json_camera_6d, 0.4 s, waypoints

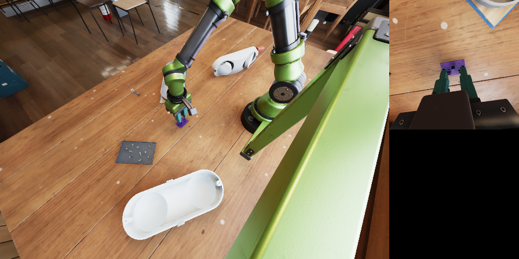R -61 -57 578, 0 47 88, 65 -67 36, 24. Camera 527, 0 -47 -88
{"arm": {"position": [-0.061, -0.057, 0.578], "rotation": [-0.760, -0.572, 0.309, 0.650, -0.670, 0.359], "gripper": 0.024}}

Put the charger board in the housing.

{"arm": {"position": [-0.061, -0.044, 0.596], "rotation": [-0.761, -0.572, 0.307, 0.649, -0.670, 0.361], "gripper": 0.024}}
